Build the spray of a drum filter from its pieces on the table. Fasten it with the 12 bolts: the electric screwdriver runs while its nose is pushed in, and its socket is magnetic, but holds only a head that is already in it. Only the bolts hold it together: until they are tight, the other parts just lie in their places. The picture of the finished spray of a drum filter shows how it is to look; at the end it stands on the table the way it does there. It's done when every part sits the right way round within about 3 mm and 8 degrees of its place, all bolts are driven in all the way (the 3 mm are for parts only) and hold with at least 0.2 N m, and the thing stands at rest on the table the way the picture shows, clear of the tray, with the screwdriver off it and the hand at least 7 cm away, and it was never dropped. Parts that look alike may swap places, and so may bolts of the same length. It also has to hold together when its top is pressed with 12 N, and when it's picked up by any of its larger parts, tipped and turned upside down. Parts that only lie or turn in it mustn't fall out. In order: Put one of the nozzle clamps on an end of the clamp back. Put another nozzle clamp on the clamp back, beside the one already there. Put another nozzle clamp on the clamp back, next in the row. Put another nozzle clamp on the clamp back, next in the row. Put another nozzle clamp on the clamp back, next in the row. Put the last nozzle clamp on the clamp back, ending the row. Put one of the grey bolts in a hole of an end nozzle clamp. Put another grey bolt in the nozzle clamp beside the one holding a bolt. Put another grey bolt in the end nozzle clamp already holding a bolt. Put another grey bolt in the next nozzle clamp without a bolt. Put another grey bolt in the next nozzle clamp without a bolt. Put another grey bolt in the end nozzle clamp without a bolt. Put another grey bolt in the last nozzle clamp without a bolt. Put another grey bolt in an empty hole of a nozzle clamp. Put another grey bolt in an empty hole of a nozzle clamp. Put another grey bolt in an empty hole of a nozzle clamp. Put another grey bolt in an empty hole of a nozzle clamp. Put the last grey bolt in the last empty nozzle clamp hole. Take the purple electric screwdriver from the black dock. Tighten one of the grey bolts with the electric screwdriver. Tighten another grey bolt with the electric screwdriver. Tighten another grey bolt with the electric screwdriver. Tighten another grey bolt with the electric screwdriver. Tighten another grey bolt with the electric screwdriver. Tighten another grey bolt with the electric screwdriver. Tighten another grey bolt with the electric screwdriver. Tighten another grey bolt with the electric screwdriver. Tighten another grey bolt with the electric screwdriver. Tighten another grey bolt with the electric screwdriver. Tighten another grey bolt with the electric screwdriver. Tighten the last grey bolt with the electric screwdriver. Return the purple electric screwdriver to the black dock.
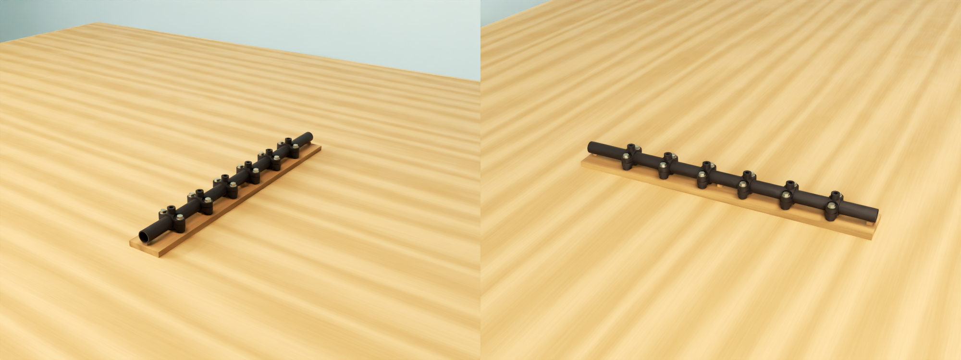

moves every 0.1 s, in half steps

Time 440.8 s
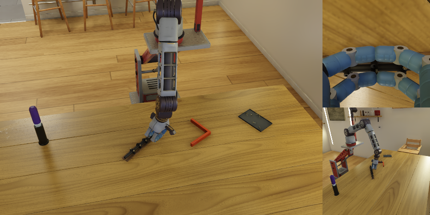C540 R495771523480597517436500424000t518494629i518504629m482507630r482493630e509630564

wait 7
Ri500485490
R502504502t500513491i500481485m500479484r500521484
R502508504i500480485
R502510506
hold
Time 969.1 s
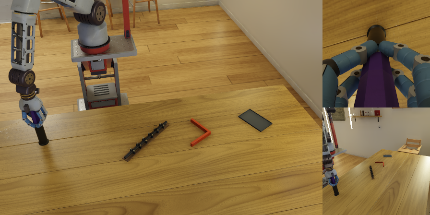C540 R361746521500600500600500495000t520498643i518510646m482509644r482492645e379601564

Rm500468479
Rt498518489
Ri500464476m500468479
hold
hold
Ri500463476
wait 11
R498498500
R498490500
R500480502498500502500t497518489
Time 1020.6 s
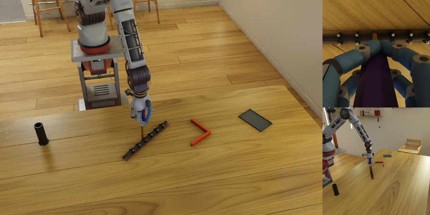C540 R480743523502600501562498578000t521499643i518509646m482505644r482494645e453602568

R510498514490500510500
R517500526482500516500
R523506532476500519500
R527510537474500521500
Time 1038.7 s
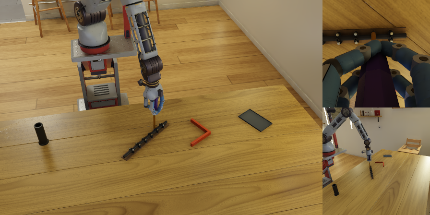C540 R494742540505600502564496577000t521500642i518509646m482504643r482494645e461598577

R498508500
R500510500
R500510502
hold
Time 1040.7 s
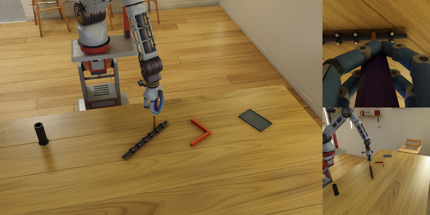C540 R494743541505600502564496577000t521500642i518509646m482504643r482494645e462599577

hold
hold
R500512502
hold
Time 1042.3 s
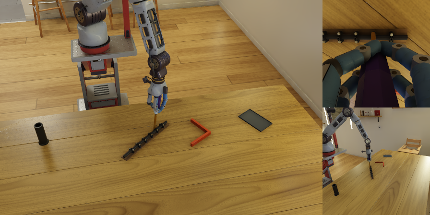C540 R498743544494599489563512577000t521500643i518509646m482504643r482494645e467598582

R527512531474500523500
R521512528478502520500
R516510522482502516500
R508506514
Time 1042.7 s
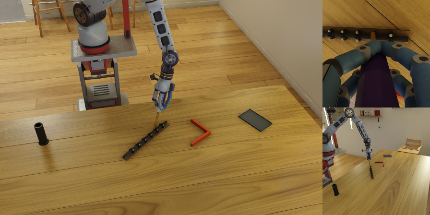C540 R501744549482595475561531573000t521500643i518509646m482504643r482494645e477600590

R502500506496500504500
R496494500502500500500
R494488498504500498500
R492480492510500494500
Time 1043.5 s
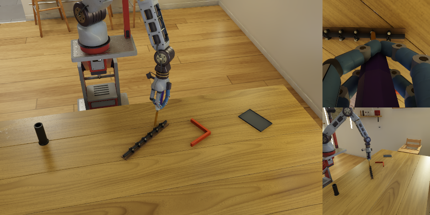C540 R499740547492599487563515576000t521500643i518509646m482504643r482494645e470596588

R494494494522502482500
R496496492522502482500
R496496494520500484500
R496498496512500488500
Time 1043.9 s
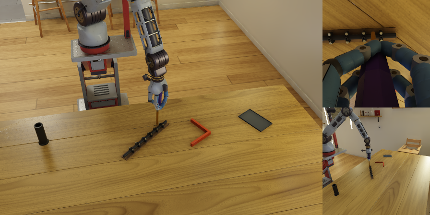C540 R499739547503600502564497577000t521500643i518509646m482504643r482494645e465596582

R498498498
R500498500
hold
hold
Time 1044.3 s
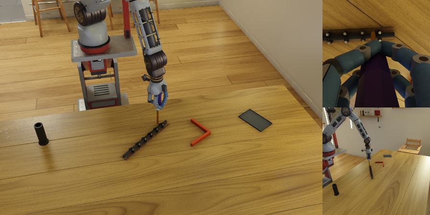C540 R498739546504600502564495576000t521500643i518509646m482504643r482494645e464596581

hold
hold
hold
hold
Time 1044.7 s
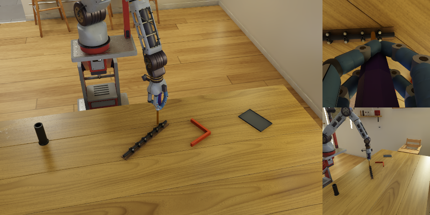C540 R499739546504600502564495576000t521500643i518509646m482504643r482494645e464596581

hold
hold
hold
hold
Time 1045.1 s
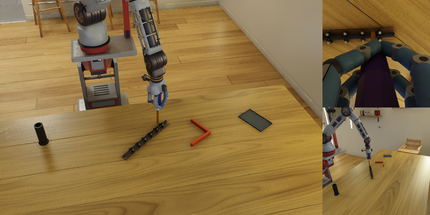C540 R498739546504600502564495576000t521500643i518509646m482504643r482494645e464596581

hold
R502498502
R504498506
R508498508
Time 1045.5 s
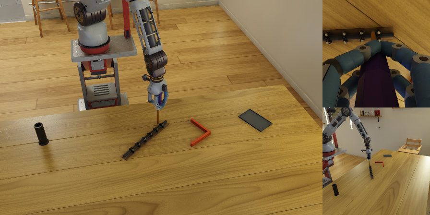C540 R499739547504600502564495576000t521500643i518509646m482504643r482494645e464596582

R508498510
R508498510
R508498510
R508498508
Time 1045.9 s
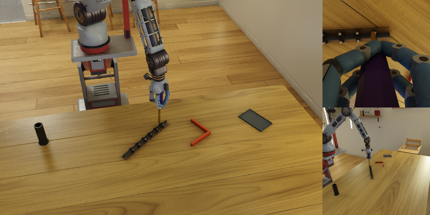C540 R501739549504600502564495576000t521500643i518509646m482504643r482494645e465595583

R506498506
R502500504
R500502502
hold
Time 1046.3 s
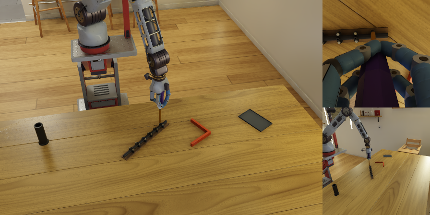C540 R501740550504600502564495576000t521500643i518509646m482504643r482494645e466596583

R500502500
R500502500
hold
R500500500
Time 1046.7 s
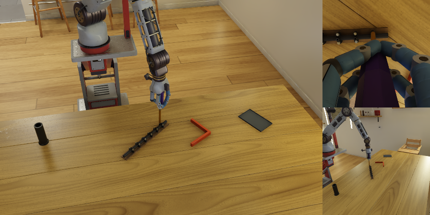C540 R501740550504600502564495576000t521500643i518509646m482504643r482494645e466596583

R500500500
hold
R500500500
hold
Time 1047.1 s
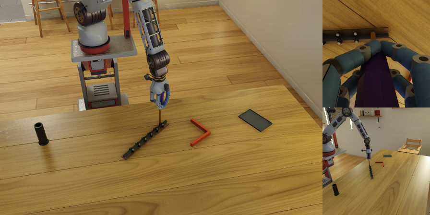C540 R501741550504600502564495576000t521500643i518509646m482504643r482494645e466596583

hold
hold
hold
hold
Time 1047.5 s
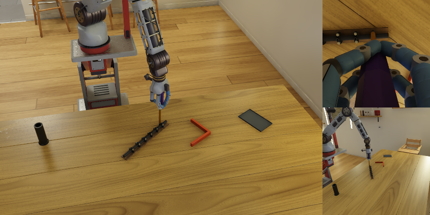C540 R501741550504600502564495576000t521500643i518509646m482504643r482494645e466596583

hold
hold
hold
hold
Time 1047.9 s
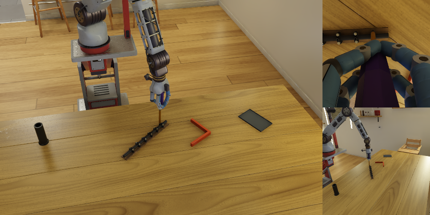C540 R501741550504600502564495576000t521500643i518509646m482504643r482494645e466596583

hold
hold
hold
hold
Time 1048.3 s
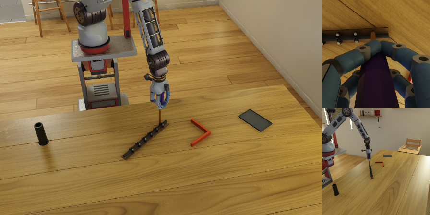C540 R501741550504600502564495576000t521500643i518509646m482504643r482494645e466596583

hold
hold
hold
hold
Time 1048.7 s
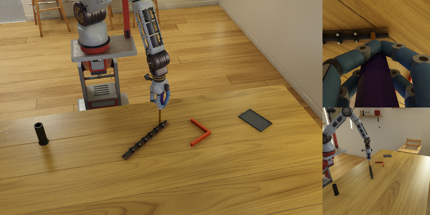C540 R501741550504600502564495576000t521500643i518509646m482504643r482494645e466596583

R500500500
R500504500
R500510500
R500514500
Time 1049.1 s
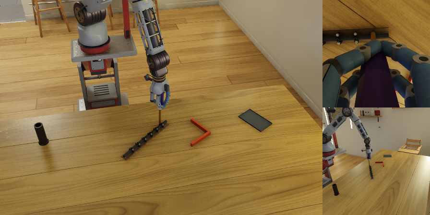C540 R501742550504600502564495576000t521500643i518509646m482504643r482494645e466597583

hold
hold
hold
R500508502
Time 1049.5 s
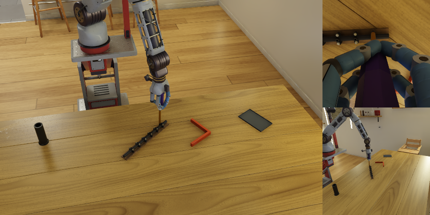C540 R501742550504600502564495576000t521500643i518509646m482504643r482494645e466597582

R500510502
hold
R500510500
hold
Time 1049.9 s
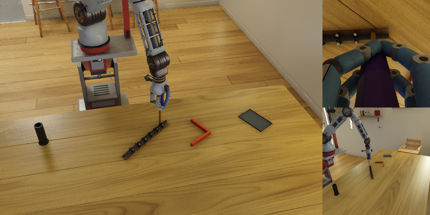C540 R501742550504600502564496576000t521500642i518509646m482504643r482494645e467597582

hold
R500510502
hold
R500510502
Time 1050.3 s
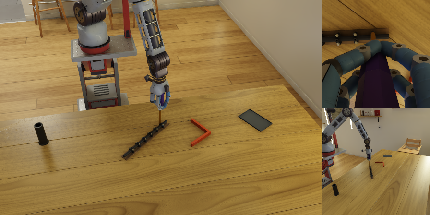C540 R501742550504600502564496576000t521500643i518509646m482504643r482494645e467597582

hold
R500510500
R500512500
hold
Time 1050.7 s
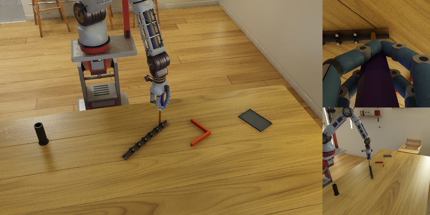C540 R501742550504600502564496576000t521500642i518509646m482504643r482494645e467598582

R500510502
hold
hold
hold
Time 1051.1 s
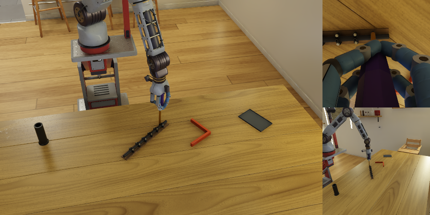C540 R501743550504600502564496576000t521500643i518509646m482504643r482494645e467598582

R500510500
hold
R500512500
hold
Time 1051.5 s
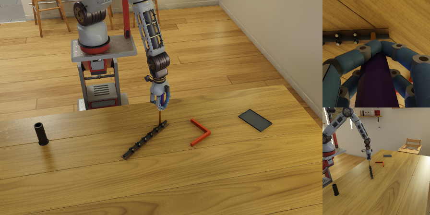C540 R501743550504600502564496576000t521500642i518509646m482504643r482494645e467598582

R500510502
hold
hold
hold
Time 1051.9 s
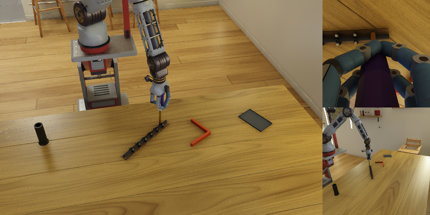C540 R501743550504600502564496576000t521500643i518509646m482504643r482494645e467598582

R500510500
R500512500
hold
R500510502
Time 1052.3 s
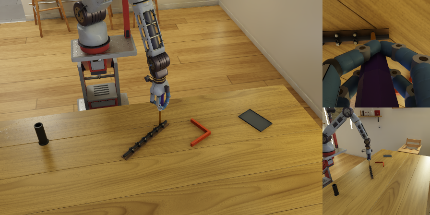C540 R501743550504600503564495577000t521500643i518509646m482504643r482495645e467598582

hold
R500510500500500500500i500464476
hold
hold
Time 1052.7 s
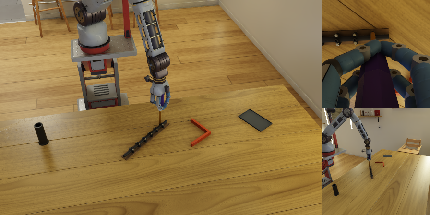C540 R501743550504600503564495577000t521500643i518509646m482504643r482495645e467598582

hold
hold
hold
hold
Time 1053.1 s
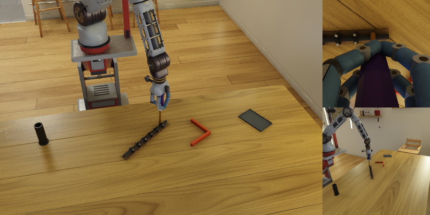C540 R501743550504600503564495577000t521500643i518509646m482504643r482495645e467598582

hold
hold
hold
hold
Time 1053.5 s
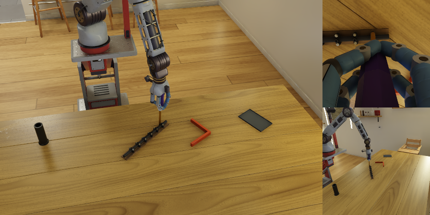C540 R501743550504600503564495577000t521500643i518509646m482504643r482495645e467598582

hold
hold
hold
hold
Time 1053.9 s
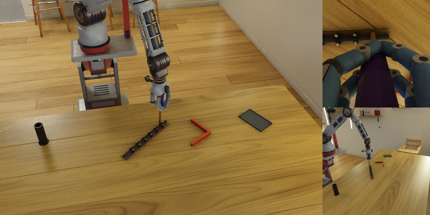C540 R501743550504600503564495577000t521500643i518509646m482504643r482495645e467598582

hold
hold
hold
hold
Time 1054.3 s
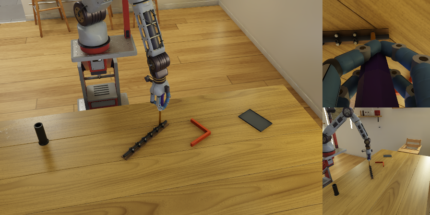C540 R501743550504600503564495577000t521500643i518509646m482504643r482495645e467598582

hold
hold
hold
hold
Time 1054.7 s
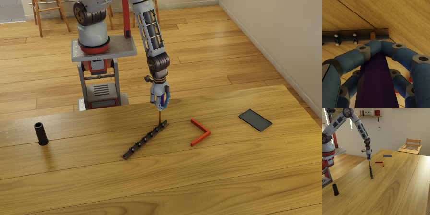C540 R501743550504600503564495577000t521500643i518509646m482504643r482495645e467598582

hold
hold
hold
hold
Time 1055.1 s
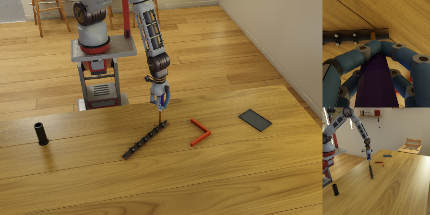C540 R501743550504600503564495577000t521500643i518509646m482504643r482495645e467598582

hold
hold
hold
hold
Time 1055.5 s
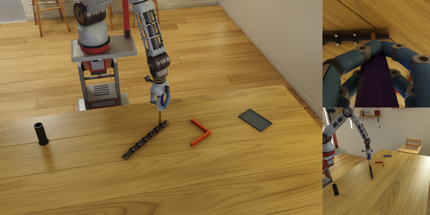C540 R501743550504600503564495577000t521500643i518509646m482504643r482495645e467598582

hold
hold
hold
hold
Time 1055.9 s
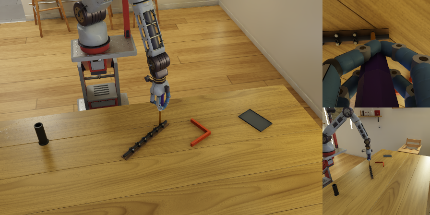C540 R501743550504600503564495577000t521500643i518509646m482504643r482495645e467598582

hold
hold
hold
hold
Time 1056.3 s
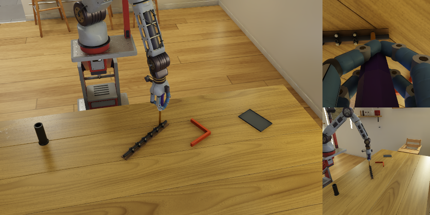C540 R501743550504600503564495577000t521500643i518509646m482504643r482495645e467598582

hold
hold
hold
hold
